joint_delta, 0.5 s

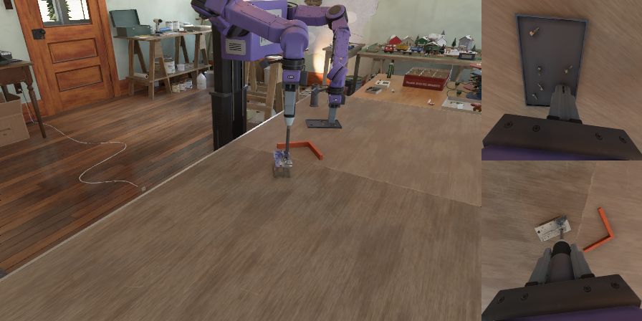R joints 142 66 19 84 -43 -85 6, 494 -524 207, 0 0 -100, -36 93 0, 34. L joints 94 -1 49 77 -57 -60 110, 472 -26 15, 0 0 -100, -39 92 0, 2. Torso joints 770. Base. Camera 920 -1443 524, -50 74 -45, 83 55 0

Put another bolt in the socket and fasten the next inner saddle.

R494498501499499506498467 L500500500501499501500498 B500500500
